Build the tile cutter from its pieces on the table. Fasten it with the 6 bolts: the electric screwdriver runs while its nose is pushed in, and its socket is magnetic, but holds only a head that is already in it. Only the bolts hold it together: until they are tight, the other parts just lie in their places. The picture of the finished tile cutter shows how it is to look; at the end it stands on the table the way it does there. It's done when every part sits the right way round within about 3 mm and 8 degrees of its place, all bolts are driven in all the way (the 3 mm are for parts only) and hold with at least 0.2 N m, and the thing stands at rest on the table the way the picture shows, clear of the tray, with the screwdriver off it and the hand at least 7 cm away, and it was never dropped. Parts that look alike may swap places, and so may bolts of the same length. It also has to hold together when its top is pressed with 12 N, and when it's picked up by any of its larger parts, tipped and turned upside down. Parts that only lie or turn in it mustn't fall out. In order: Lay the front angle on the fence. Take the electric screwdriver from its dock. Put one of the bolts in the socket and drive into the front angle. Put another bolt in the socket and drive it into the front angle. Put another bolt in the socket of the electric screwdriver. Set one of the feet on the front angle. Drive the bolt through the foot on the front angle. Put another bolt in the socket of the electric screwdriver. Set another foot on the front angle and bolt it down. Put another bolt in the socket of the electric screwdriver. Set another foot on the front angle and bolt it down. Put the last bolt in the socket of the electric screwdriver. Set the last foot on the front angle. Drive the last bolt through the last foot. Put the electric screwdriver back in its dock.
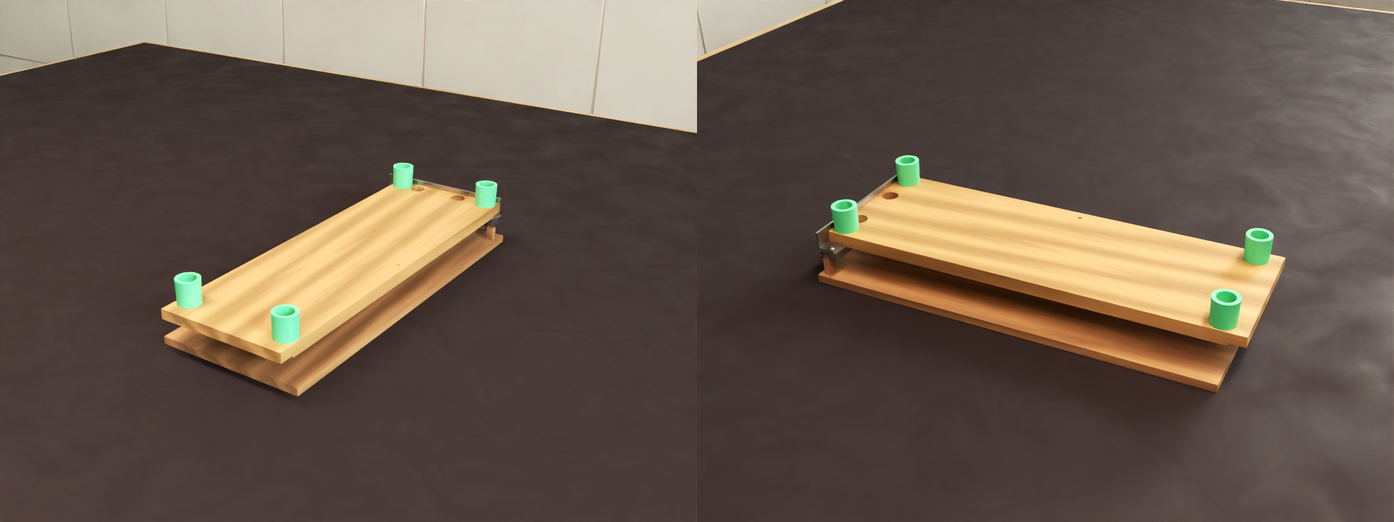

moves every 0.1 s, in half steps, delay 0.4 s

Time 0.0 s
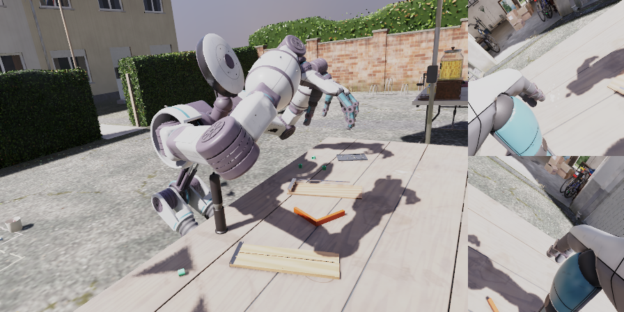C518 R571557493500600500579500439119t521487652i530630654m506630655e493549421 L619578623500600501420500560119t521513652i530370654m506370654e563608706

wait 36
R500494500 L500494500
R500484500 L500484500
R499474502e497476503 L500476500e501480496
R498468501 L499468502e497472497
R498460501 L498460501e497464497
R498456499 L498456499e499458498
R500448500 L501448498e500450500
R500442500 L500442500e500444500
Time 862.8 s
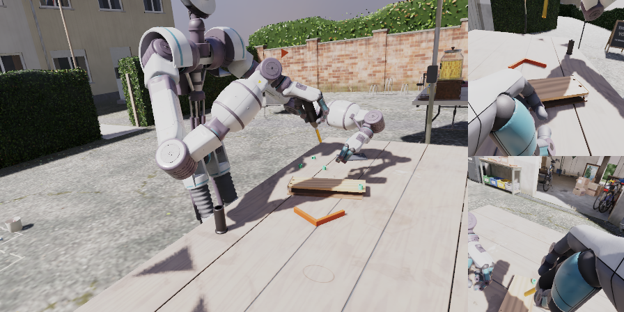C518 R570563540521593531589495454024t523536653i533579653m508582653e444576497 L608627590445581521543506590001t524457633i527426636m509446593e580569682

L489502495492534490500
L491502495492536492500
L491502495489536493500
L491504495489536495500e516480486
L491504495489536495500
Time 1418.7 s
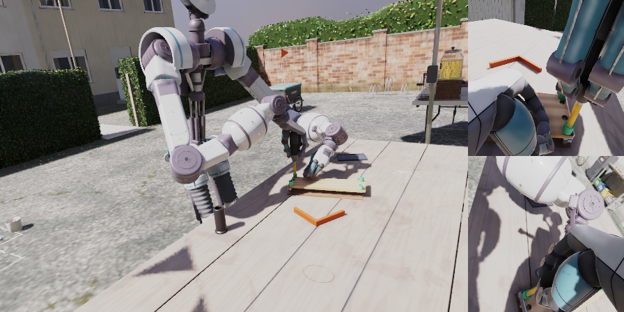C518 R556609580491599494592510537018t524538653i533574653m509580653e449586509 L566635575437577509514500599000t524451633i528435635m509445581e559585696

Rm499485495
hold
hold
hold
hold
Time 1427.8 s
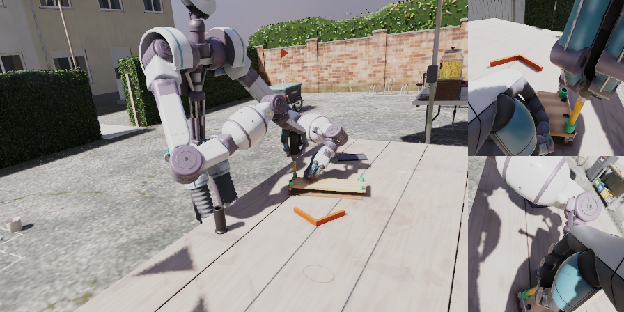C518 R556608580491599494592510537019t524538653i534575653m509580653e449586508 L566637575437577509514500599000t524451633i528435635m509445581e559586696

R500480500m499482492
R500476500t501529489i498489496m499483494 L498508499
R500474500 L498506499
R499466498t501528490 L498498501
R495458495t500528490 L499490502
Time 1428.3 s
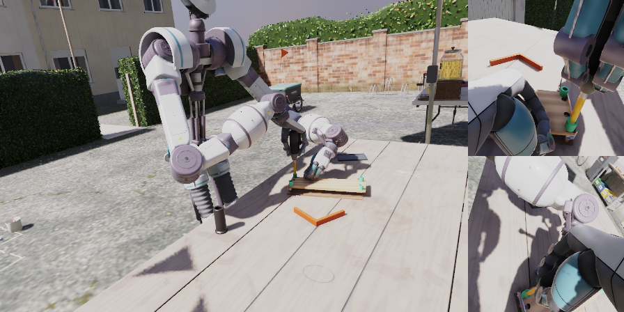C518 R556606580491599494592510537018t524539652i534575653m509581654e449586508 L566638575437577509514500599000t526450632i528436635m509445581e559586695

R481450480499496502500t500527491i498490497m499484494 L500484500
R464444465500492500500t500526491i498491497 L499480502
R448442446500490500500t500525491 L498478508t500498499
R438444438499490502500t499523492i499491497m499485495 L499474512
R435448433499490502500t499522492i499492497 L500470516
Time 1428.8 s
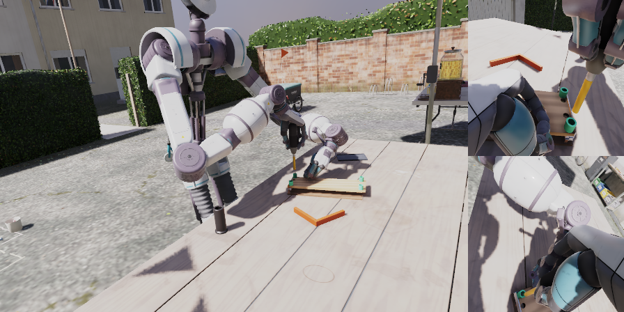C518 R554596578491599493592511538017t525540653i534575653m509581655e452583505 L566636575437577509514500599000t525450632i528436635m509445581e559585696

R437454433501488502500t499521493m500486495 L501468519
R437466435501488502500t499520493i498493498 L501466521
R433476434500488500500m500487495 L500464523
R428488429499488502500i499494498 L499464525
R427494424499488502500t498519494 L501466527
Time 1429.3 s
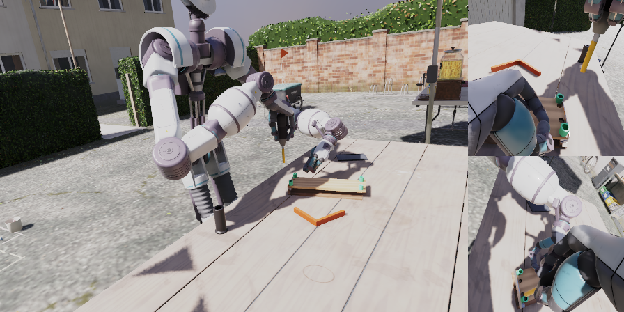C518 R538582562492599492588511547017t525540653i534575654m508581655e438572491 L567628578438578509514500599000t525450632i528436635m509445581e561583700

R427498424501488502500 L501466527
R427500424502486501500 L501464527
R426498428500486500500 L502464530
R428498431499488502500 L502464530
R430498431499488502500i499495498 L500464529
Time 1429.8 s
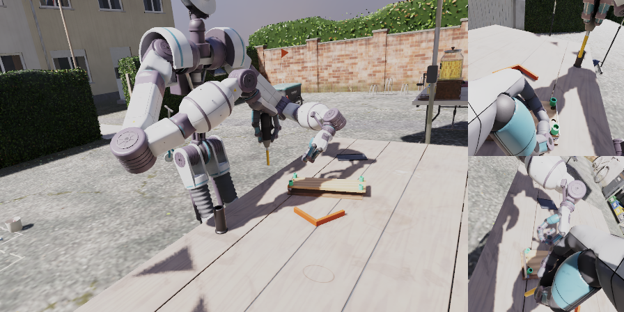C518 R522578545493599491582511556017t525540653i534575654m508581655e416561482 L567619584438578509514500599000t525450632i528436635m509445581e562579706

R433498428499488502500 L500466529
R433500428499488502500 L501468527
R433506428501488502500 L503468526
R433514426502488501500i499494498 L502472523
R433522426500488500500 L501474521
